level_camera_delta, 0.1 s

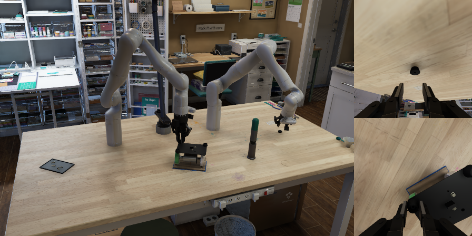R 28 756 1506, 0 100 -1, 77 0 -64, 23. L 689 823 1846, 9 79 61, -99 0 15, 38. Camera 891, 0 39 92, 100 -1 0

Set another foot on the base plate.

R499506500500500500478 L500500500
